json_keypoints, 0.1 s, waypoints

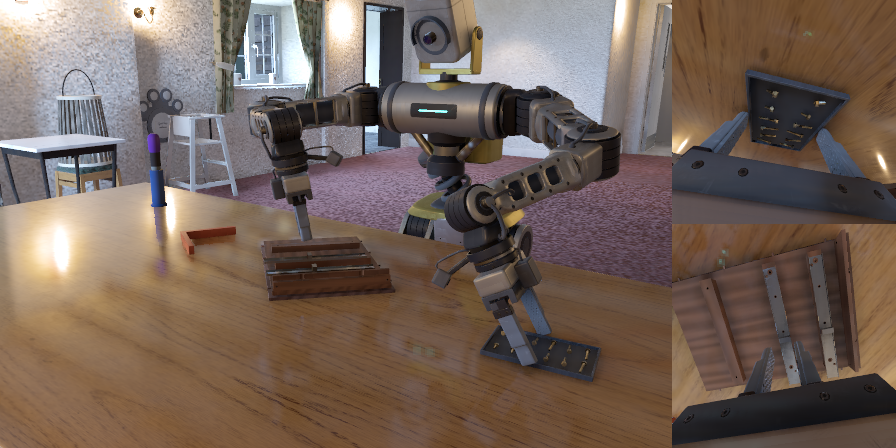R 494 -66 847, -13 12 -98, 67 74 0, 29. L 547 407 779, -6 49 -87, -99 -13 -1, 96. Base. Camera 1312 636 1151, -77 -59 -26, -61 79 0
{"right": {"points": [509.6, -80.5, 965.5, 477.4, -84.3, 847.4, 510.4, -48.0, 847.4]}, "left": {"points": [553.6, 348.3, 882.8, 489.1, 399.9, 778.2, 603.9, 414.9, 779.0]}, "base": [0.0, 0.0, 0.000]}

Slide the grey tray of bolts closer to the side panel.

{"right": {"points": [508.7, -80.5, 965.9, 476.7, -84.3, 847.7, 510.3, -48.4, 847.7]}, "left": {"points": [547.9, 346.4, 885.5, 485.7, 395.7, 781.1, 589.6, 415.0, 781.8]}, "base": [-0.5, 0.1, 0.000]}
